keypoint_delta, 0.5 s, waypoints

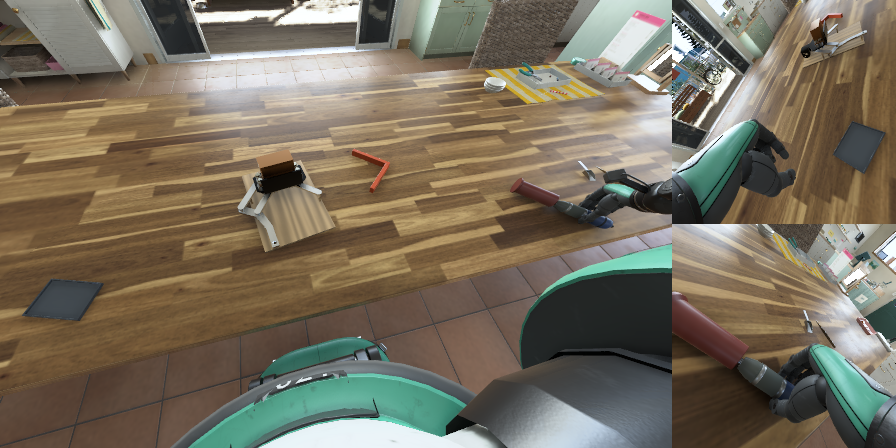R 718 489 371, 0 100 0, 53 0 85, 26, tips 15 23 126, 21 65 126, 4 64 127, -13 65 122, -28 64 109. L -676 315 165, -1 100 0, -50 -1 -87, 7, tips 14 -31 124, 15 -63 125, 7 -44 74, -10 -40 66, -21 -39 59. Base. Head -14 49. Camera 508, 3 84 55, 100 -3 0

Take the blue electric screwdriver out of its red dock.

R500501499508499515490499486t503533488i499483493m500491495r500496499l500496500 L500500500497500496502500504t500500500i500500500m500500500r500500500l500500499 B500500500 E500500
